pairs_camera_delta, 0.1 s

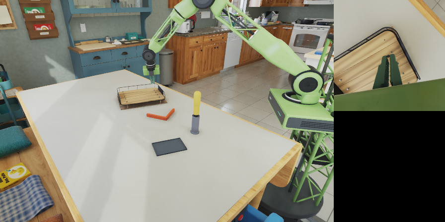R -102 -201 1474, 5 73 68, 100 -8 2, 6. Base. Camera 600, -1 -89 -47

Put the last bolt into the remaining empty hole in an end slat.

position x=-3 y=-4 z=+36 rotation rx=+5.0 ry=-2.6 rz=+2.0 grip=-6 | base forward=+0 left=+0 turn_left=+0.0
